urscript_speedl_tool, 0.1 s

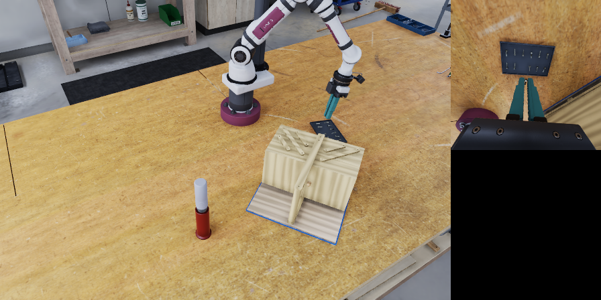R 402 788 1082, -15 99 -7, 21 -4 -98, 6. Camera 880, 1 67 74, 100 -1 0

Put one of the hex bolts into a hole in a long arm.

speedl(in_tool([-0.037, 0.122, -0.188, 0.13, 0.53, 0.24]), a=5)
rq_move(255)
